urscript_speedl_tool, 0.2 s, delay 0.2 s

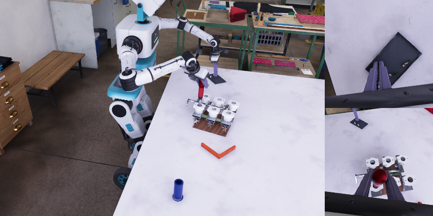R 245 777 1426, 41 78 47, 75 0 -66, 34. L 440 1025 2043, 14 99 -4, -31 0 -95, 4. Base. Camera 1041, 1 55 83, 100 -2 0

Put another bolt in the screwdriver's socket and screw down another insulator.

speedl(in_tool([0.024, 0.000, -0.030, 0.00, 0.00, 0.00]), a=5) # right
rq_move(255) # right
speedl(in_tool([0.005, 0.007, -0.054, -0.02, -0.02, -0.02]), a=5) # left
rq_move(255) # left
set_base([0.000, 0.000, 0.00])
